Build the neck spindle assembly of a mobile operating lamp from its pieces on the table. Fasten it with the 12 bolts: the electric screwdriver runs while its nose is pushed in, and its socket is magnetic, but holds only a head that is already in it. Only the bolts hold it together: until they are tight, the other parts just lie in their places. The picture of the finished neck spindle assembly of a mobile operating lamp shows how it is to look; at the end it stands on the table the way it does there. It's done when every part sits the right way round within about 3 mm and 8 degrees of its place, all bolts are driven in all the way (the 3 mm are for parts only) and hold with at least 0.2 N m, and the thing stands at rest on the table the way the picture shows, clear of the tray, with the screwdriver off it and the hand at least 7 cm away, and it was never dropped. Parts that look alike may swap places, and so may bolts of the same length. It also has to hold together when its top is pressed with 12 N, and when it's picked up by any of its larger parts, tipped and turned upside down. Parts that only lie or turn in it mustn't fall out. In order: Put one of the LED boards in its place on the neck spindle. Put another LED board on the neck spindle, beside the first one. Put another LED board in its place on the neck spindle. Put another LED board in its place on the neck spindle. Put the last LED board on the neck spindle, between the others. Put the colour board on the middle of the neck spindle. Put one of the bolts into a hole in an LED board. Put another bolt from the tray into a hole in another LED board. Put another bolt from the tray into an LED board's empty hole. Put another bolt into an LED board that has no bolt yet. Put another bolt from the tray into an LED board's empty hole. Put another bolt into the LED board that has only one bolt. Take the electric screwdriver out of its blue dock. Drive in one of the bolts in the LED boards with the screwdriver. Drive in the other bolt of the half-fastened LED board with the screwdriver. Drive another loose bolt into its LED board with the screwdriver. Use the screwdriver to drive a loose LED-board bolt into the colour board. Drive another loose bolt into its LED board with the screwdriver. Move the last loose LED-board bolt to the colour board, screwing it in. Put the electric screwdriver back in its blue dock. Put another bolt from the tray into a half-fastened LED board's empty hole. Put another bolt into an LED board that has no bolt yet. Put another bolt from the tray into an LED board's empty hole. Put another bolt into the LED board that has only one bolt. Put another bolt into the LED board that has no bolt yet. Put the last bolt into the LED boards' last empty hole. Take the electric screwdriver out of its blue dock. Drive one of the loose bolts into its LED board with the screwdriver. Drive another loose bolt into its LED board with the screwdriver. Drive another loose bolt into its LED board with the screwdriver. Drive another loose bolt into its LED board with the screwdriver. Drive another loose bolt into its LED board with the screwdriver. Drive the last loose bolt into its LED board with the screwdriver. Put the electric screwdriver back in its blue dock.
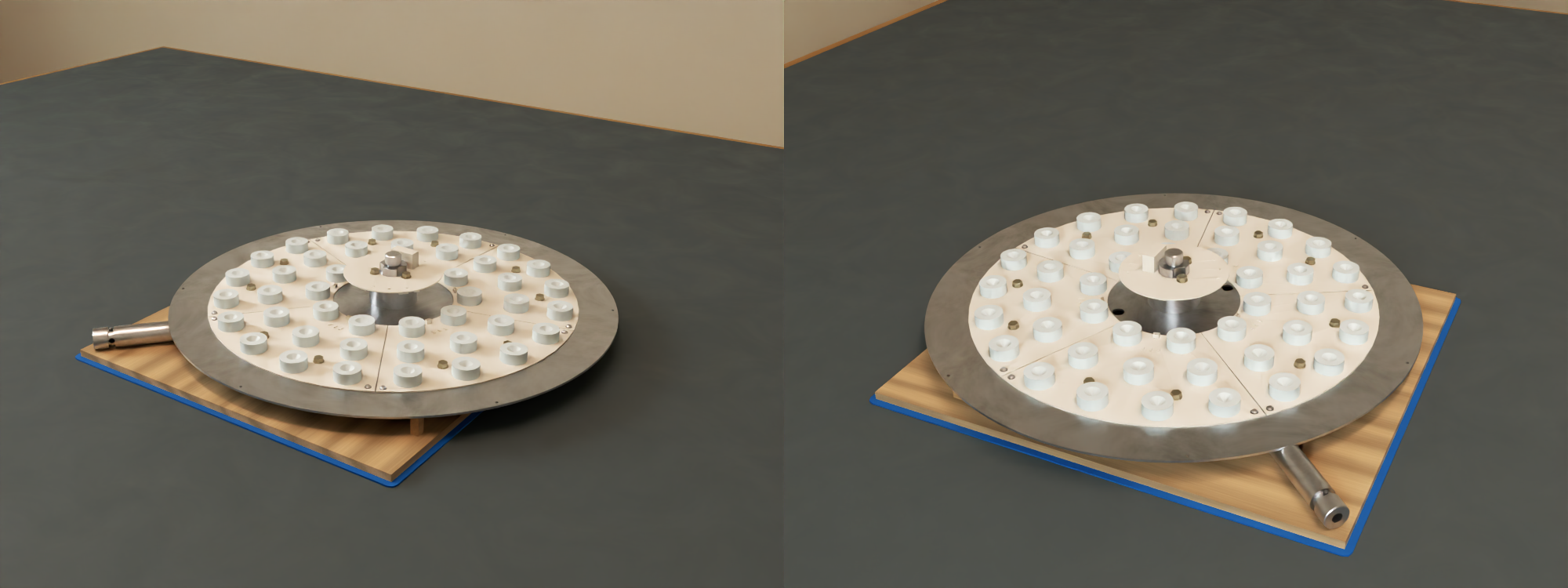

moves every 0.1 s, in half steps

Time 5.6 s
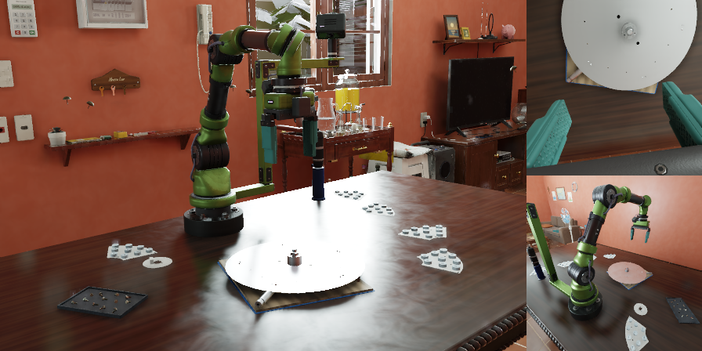C513 R511553520500600499579500562094e476496589

hold
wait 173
R509492502500498500500
R522484505500494500460
R544494509500486497460
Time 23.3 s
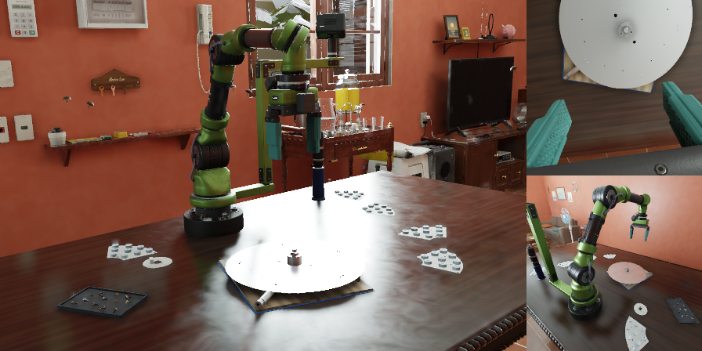C513 R515551520500600499576500564094e477496589

R564512512500480497460
R579528513500478497500
R587536515499476494500
R589544516499476494460
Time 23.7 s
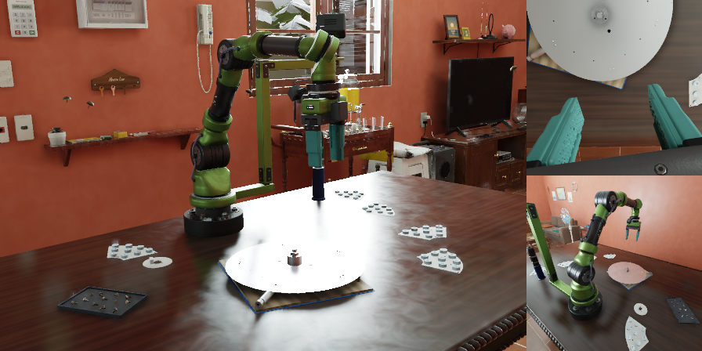C513 R532557523503600500564498577060e483499586

R588548518498476496460
R588550521498476496471
R590550525499476494500
R587552525499478494500
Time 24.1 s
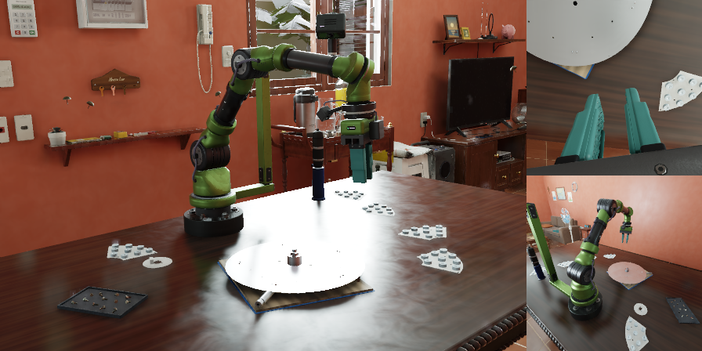C513 R552568528506600500549497587025e492505583

R583554524497478495500
R580558525497478495500
R581558526498478496500
R581558523498478496500
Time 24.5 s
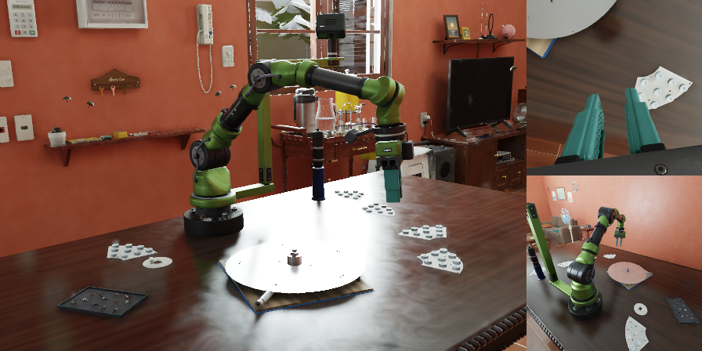C513 R570581534509600499534498594025e501513580

R578556523498478496500
R574556525497478495500
R571558526497480495500
R571562526497482498500
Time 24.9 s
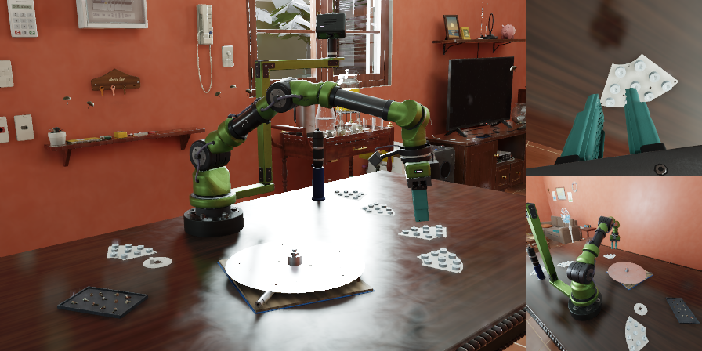C513 R586594539512599499518499598025e512524579

R569564526497482498500
R558562523498484496500
R545556517498488496500
R530546511497492498500
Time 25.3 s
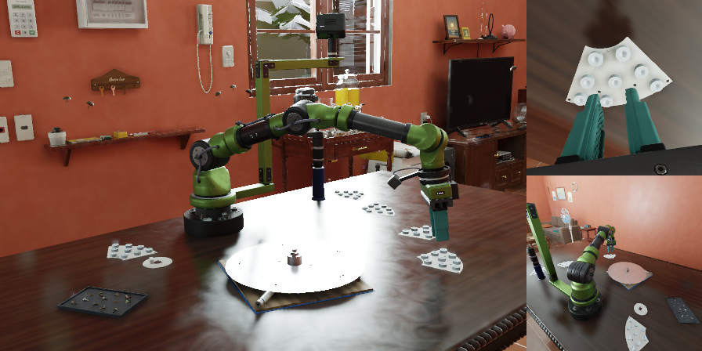C513 R597606544514599499508500600025e521538580

R519534505498496499500
R509518502
hold
hold
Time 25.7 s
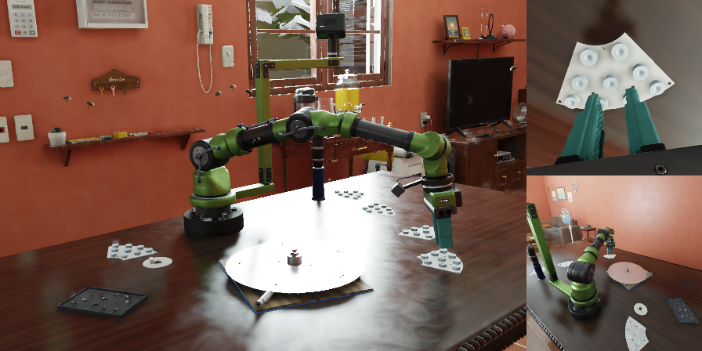C513 R600610544514599499506500600025e523543580

hold
R500500500
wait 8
R498506499
R498516496500498500500
R497522498
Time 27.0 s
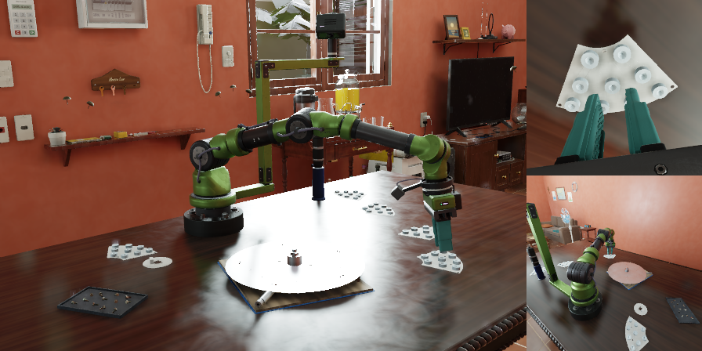C513 R599613544514599499506500600025e523543580

R496524499
R497522500
R498520499
R500514500
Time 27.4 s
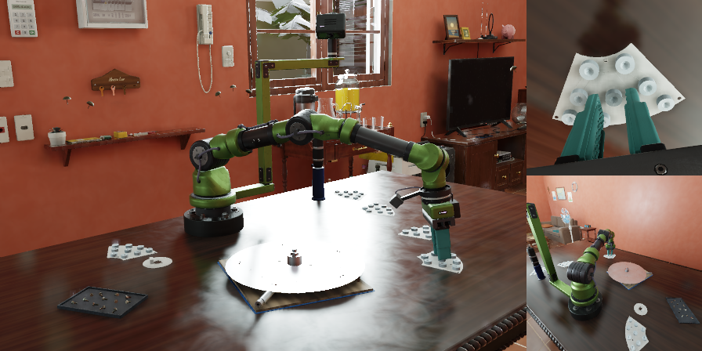C513 R599617544514599499506500600025e523544579

R500510500
R501506498
R501506498
hold
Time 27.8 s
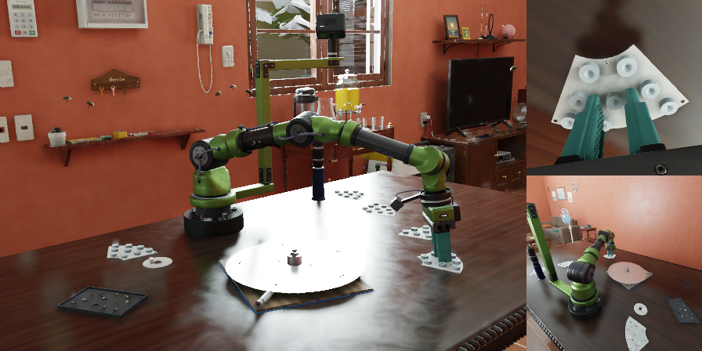C513 R599619544514599499506500600025e523545579

hold
R500500500500500500475
hold
hold
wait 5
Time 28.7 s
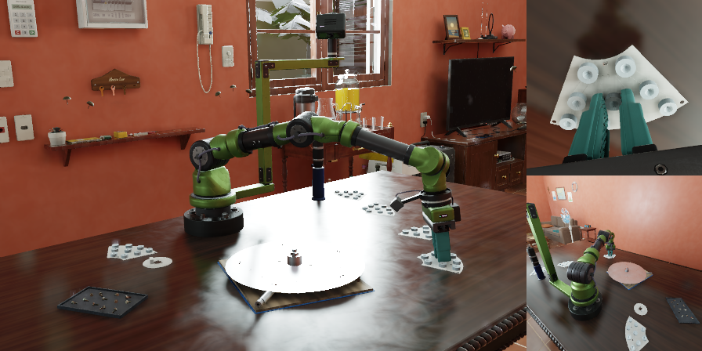C513 R599619544514599499506500600016e523546579

hold
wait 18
R498492499
R497476498
R484464495
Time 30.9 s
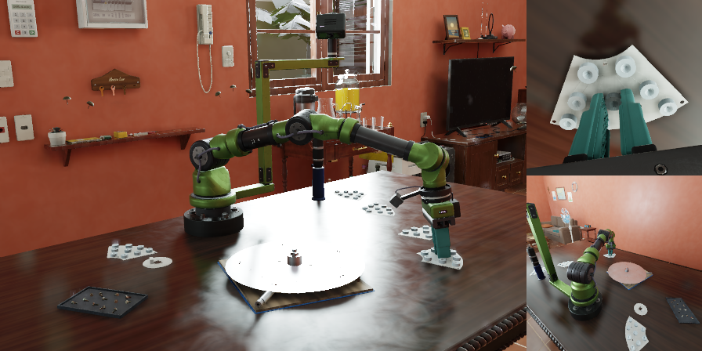C513 R598615543514599499505500600016e523544579

R457460489
R435458482
R416464477
R403472477502502501500
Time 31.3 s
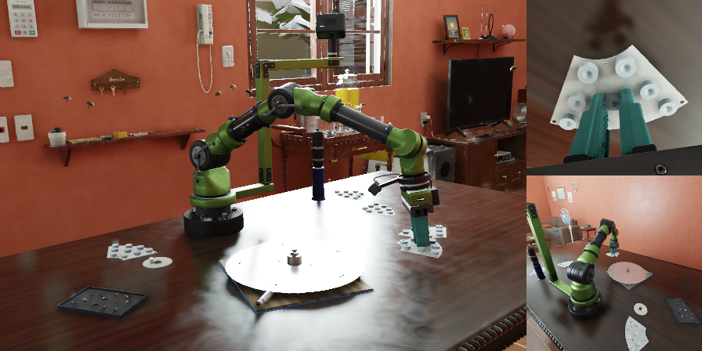C513 R583607539515599499506501600016e513527577

R395480481
R391484483
R390490485
R393496484500502500500
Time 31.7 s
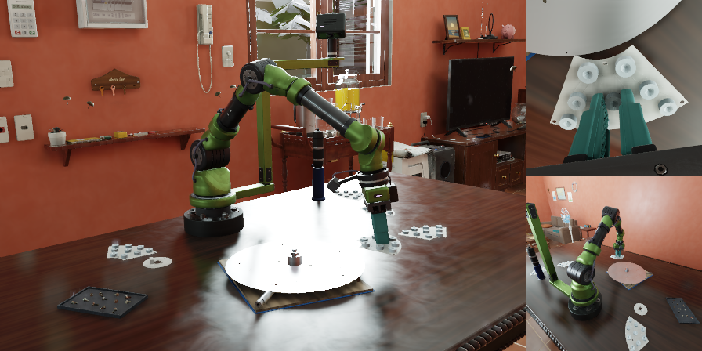C513 R559604535515599499507500600016e497512576

R397502485
R401506486
R413512488
R432518490
